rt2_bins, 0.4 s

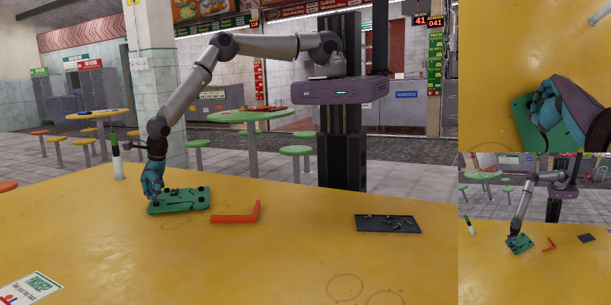R 561 -397 34, 20 37 -91, -21 -89 -41, 0, tips 17 34 107, 19 55 108, 6 43 71, -10 40 64, -21 40 57. Base. Camera 1306 466 421, -79 -58 -22, -57 81 -8

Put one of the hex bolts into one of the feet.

0 128 128 127 127 128 128 255 128 128 128 128 128 128 128 128 128 128 128 128 128 128 128 128 128 128
